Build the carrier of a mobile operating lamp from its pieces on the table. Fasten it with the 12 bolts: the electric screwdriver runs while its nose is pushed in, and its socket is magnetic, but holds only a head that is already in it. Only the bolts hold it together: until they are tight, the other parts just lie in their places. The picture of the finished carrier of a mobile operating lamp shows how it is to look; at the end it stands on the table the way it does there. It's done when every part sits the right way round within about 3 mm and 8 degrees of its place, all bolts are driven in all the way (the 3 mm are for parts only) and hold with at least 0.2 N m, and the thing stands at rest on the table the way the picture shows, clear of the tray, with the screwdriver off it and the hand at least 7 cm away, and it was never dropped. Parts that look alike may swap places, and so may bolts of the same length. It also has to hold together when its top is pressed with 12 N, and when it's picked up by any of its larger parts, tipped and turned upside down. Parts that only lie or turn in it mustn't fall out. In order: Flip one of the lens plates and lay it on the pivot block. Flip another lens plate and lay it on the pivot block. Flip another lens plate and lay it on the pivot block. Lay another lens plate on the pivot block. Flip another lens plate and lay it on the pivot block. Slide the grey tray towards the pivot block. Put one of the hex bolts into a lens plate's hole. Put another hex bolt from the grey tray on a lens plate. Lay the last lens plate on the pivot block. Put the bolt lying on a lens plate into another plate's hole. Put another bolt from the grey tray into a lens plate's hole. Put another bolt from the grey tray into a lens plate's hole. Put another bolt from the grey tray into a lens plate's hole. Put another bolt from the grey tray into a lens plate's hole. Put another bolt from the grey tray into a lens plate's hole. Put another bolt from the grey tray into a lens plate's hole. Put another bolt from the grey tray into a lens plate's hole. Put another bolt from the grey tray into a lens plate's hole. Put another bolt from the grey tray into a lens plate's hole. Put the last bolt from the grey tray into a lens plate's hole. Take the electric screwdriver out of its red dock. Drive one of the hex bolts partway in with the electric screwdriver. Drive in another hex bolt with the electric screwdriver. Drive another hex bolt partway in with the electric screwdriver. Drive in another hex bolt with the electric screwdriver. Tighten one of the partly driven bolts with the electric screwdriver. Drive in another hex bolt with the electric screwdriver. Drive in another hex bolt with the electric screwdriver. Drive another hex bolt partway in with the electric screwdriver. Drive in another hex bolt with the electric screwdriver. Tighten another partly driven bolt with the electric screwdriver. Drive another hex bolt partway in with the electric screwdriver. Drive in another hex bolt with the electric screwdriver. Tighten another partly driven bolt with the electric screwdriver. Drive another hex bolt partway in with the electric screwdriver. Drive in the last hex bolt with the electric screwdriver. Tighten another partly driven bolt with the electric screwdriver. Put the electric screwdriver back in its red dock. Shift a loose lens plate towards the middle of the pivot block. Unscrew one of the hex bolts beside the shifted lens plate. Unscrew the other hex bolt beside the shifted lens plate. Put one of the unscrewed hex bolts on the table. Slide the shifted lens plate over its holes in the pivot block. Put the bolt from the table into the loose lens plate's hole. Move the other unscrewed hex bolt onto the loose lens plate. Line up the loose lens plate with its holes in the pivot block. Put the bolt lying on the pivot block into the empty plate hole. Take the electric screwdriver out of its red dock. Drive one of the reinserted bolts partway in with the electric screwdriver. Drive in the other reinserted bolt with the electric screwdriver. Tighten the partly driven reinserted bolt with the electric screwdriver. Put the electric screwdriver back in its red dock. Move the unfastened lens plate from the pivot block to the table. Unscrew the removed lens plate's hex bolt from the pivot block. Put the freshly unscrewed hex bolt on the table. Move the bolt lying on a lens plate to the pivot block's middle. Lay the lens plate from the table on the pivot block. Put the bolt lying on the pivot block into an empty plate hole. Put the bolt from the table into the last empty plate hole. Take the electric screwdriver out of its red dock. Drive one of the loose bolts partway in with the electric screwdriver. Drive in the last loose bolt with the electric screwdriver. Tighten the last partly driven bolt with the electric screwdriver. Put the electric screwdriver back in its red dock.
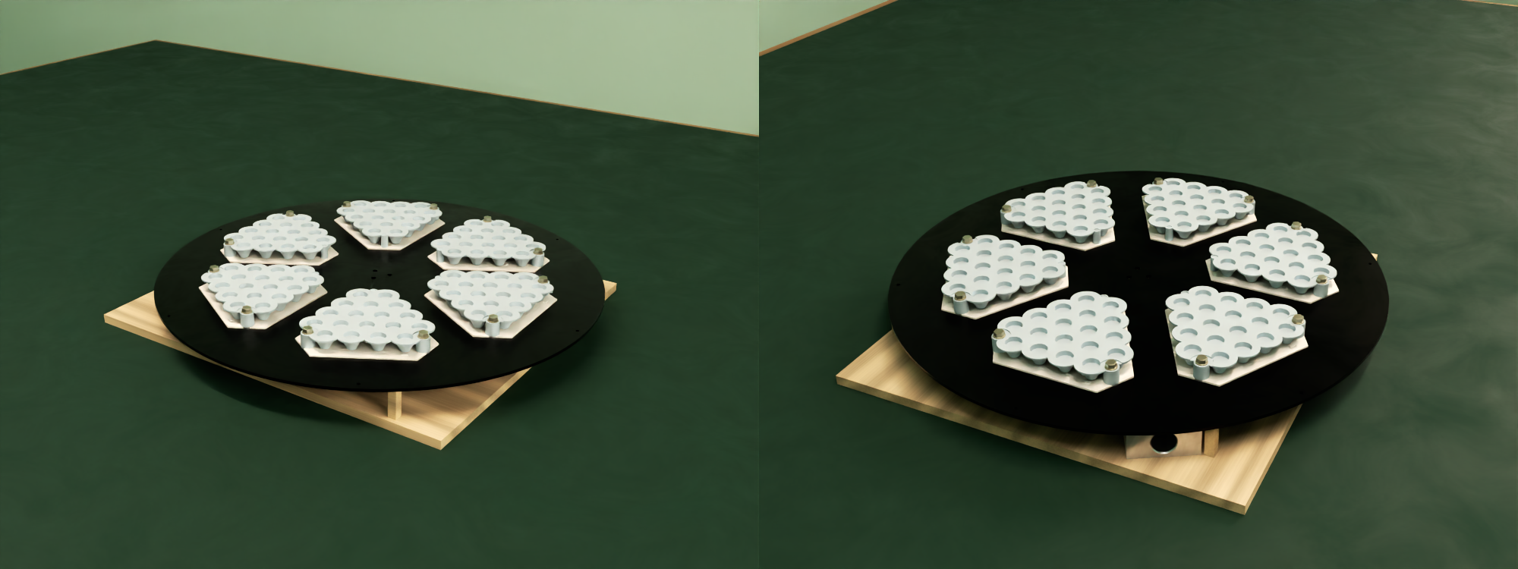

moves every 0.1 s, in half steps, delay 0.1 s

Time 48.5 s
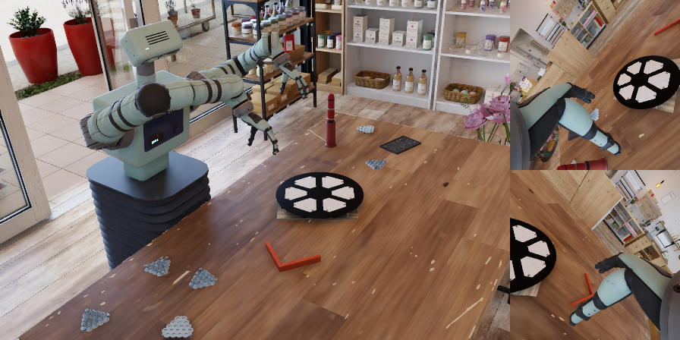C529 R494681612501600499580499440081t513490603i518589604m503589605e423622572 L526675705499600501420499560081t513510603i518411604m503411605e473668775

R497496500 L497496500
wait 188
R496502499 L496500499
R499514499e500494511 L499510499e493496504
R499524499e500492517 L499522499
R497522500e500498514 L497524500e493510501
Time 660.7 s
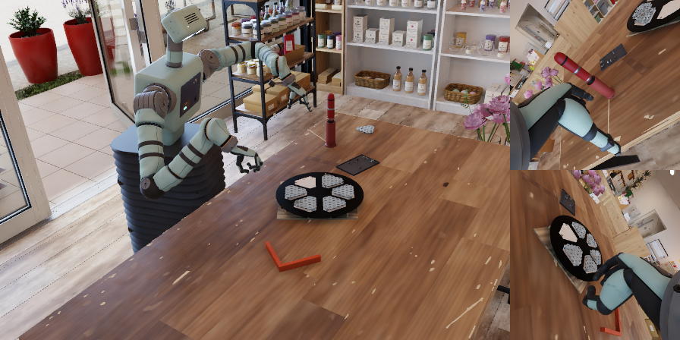C529 R480719640508599488599491494005t515527590i515552592m506536562e397721632 L537717773500600502413499549061t513511603i513411604m505463562e489673854

R472492505521516510500
R480492505515512507500
R490494504510506504500
R496496501504502501500
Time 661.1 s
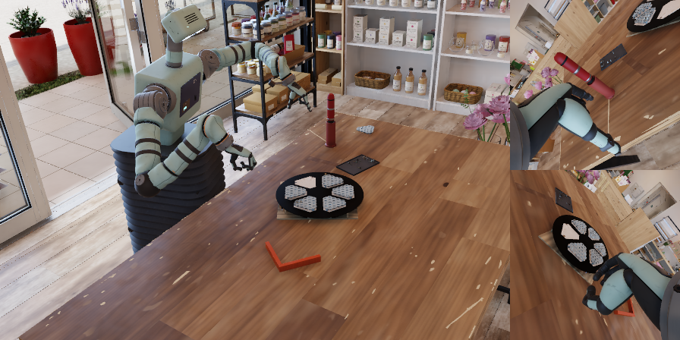C529 R475718641502600500599498484005t515527590i515552592m506536562e395717628 L537717773500600502413499548061t513511603i513411604m505463562e489673854

hold
hold
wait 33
B502504498
B506514492
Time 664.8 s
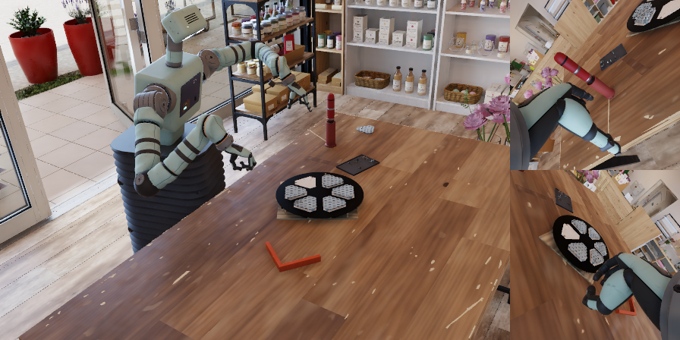C529 R475718641502600500599498484005t515527590i515552592m506536562e395717629 L537717772500600502413499549061t513511603i513411604m505463562e490673854

B512527485
B518539479
B522547474
B524550472
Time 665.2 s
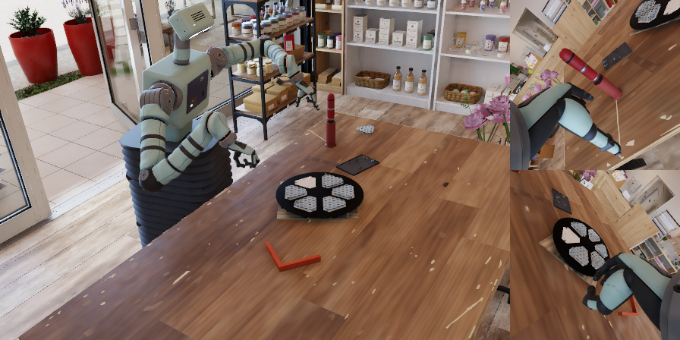C529 R481718649502600500597498478005t515527590i515552592m506536562e400717641 L551717777500600502416499554061t513511603i513411604m505463562e508673861

B523549473
B521544476
B516535481
B510523488
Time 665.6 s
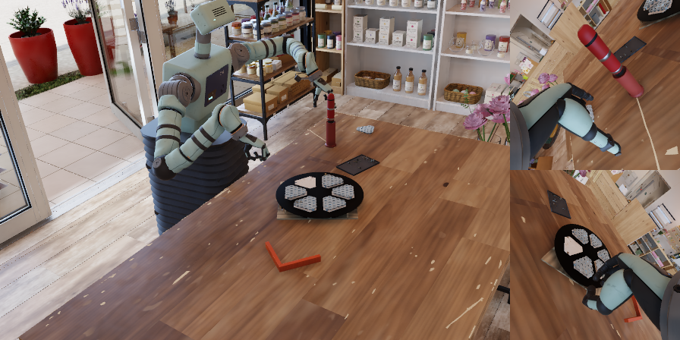C529 R489717659502600500596498470005t515527590i515552592m506536562e406717656 L568718781500600502420499560061t513511603i513411604m505463562e531673867

B505510495
B506507496
B512514492
B519524487
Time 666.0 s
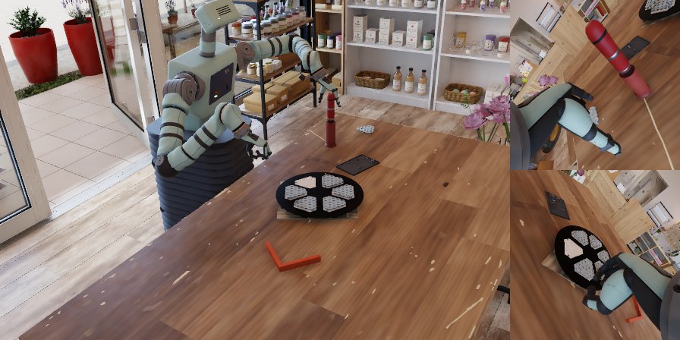C529 R490718659503600500595498468005t515527590i515552592m506536562e410717660 L571716779501600502421499562061t513511603i513411604m505463562e539673868

B526534483
B533541479
B537545476
B538547475
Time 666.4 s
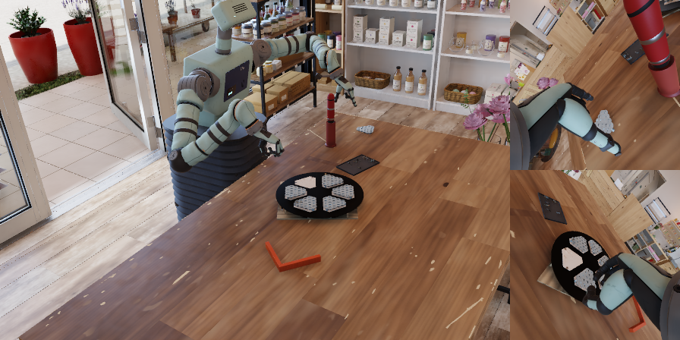C529 R505717665502600499593498463005t515527590i515552592m506536562e423717670 L594718780500600502425499567061t513511603i513411604m505463562e565673869

B537546476
B534543478
B530537480
B524530484
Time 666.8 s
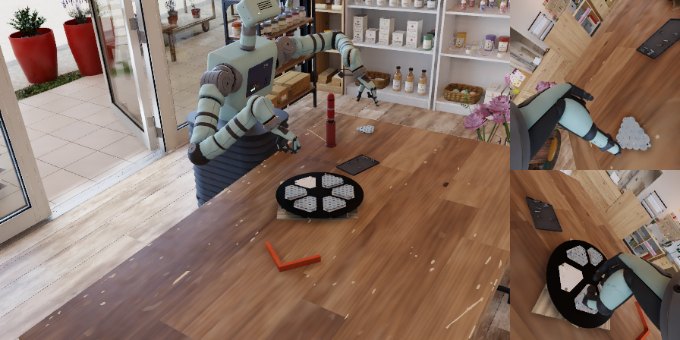C529 R519717670502600499590498456005t515527590i515552592m506536562e437717680 L616718778500600502430499572061t513511603i513411604m505463562e593673869

B516521489
B508510495
hold
hold
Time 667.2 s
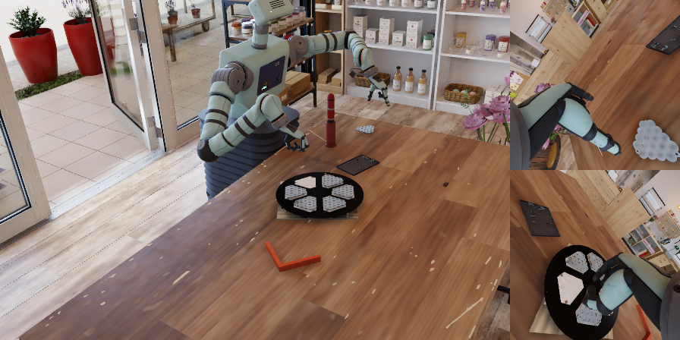C529 R523717670502600499589498454005t515527590i515552592m506536562e441717683 L622717777500600502432499573061t513511603i513411604m505463562e601672869

hold
hold
hold
hold
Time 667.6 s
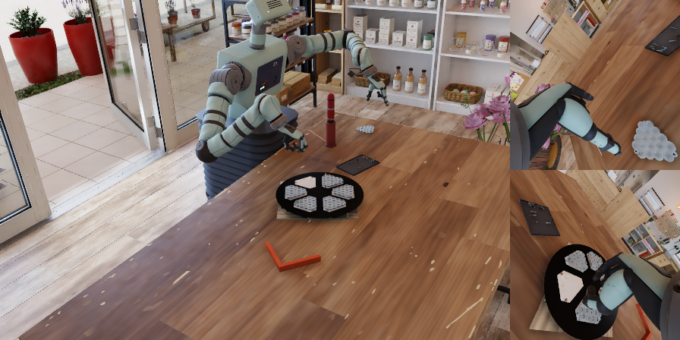C529 R523718670502600500589498454005t515527590i515552592m506536562e442717683 L622717777500600502432499573061t513511603i513411604m505463562e601673869

hold
hold
hold
hold
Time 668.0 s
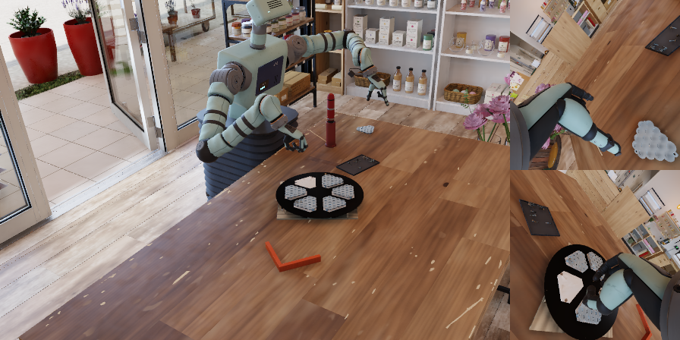C529 R523718670502600500589498454005t515527590i515552592m506536562e442717683 L622717777500600502432499573061t513511603i513411604m505463562e601673869

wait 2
L497500503500502500500
L493504504500508500500
L489512506500516500500
L484522507500524500500
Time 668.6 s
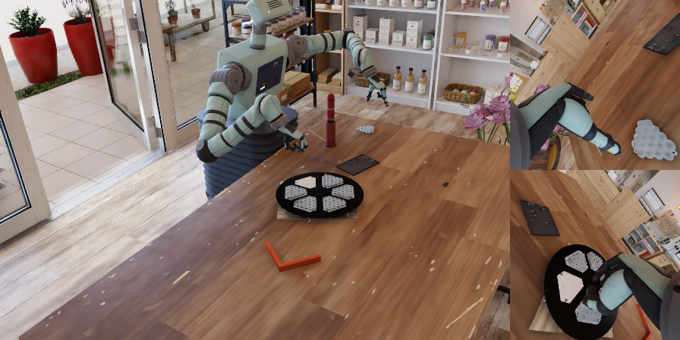C529 R523718670502600500589498454005t515527590i515552592m506536562e442717683 L621718777501600502435499576061t513511603i513411604m505463562e601673870

L480530508500530500500
L480532508499532501500
L479538510499532501500
L479546510500532500500
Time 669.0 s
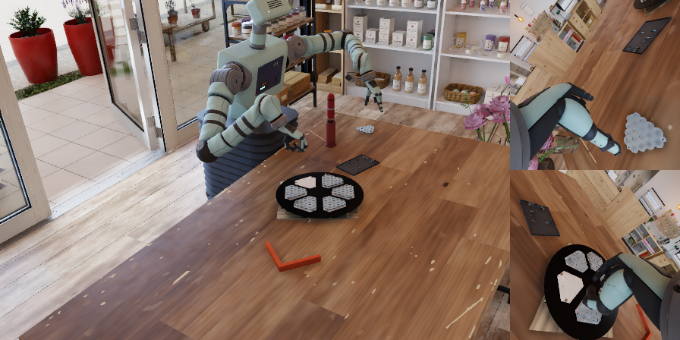C529 R523718670502600500589498454005t515527590i515552592m506536562e442717683 L617726778501600502454499589061t513511603i513411604m505463562e598675873

L477556508500530500500
L476566510499526501500
L477560508499520501500
L483542505500514500500
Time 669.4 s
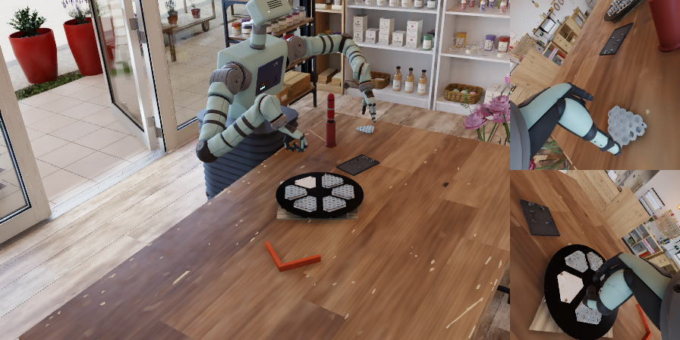C529 R523718670502600500589498454005t515527590i515552592m506536562e442717683 L612740780500600501474499597061t513511603i513411604m505463562e597682875

L490524504
L496508501500502500500
hold
L499496501
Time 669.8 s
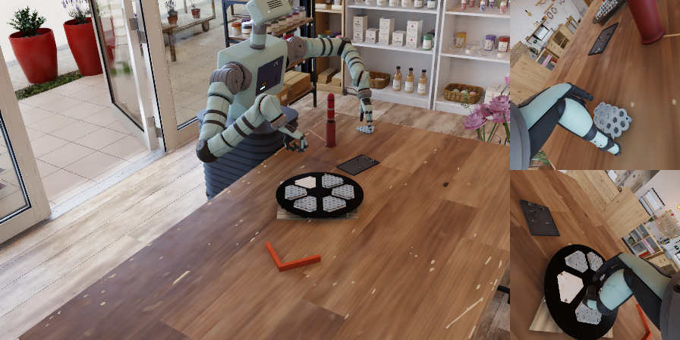C529 R523718670502600500589498454005t515527590i515552592m506536562e442717683 L610745780500600501479499598061t513511603i513411604m505463562e597684875

hold
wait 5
L500500500
L503502500
L503504500
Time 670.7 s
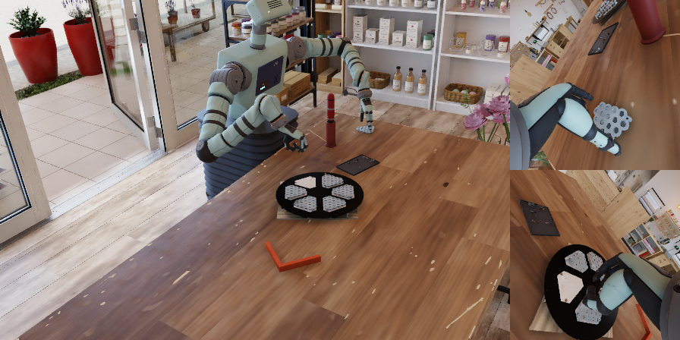C529 R523718670502600500589498454005t515527590i515552592m506536562e442717683 L611745780500600501479499598061t513511603i513411604m505463562e597684875

L500506500501502499500
L500508500
L503506500
L500506500
